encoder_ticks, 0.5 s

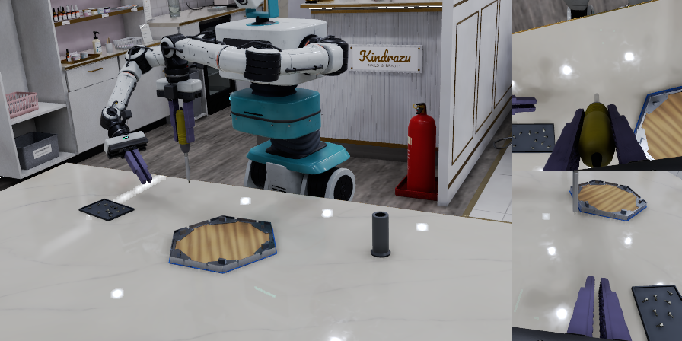R joints 71 71 -101 101 -39 41 -91, 427 -195 67, 13 79 -60, 99 -15 1, 8. L joints 96 9 -84 96 97 -96 99, 389 -30 216, 0 0 -100, -20 98 -1, 34. Torso joints 342. Base. Camera 1464 1358 721, -66 -68 -34, -70 71 -7
2852,2856,902,3193,1609,2514,1009,8,3140,2147,1091,3139,3146,958,3176,34,342,0,0,2048

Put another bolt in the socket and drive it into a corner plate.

3052,2611,774,3030,1255,2630,1408,9,3104,2381,1055,3307,3116,987,3478,24,362,0,0,2048
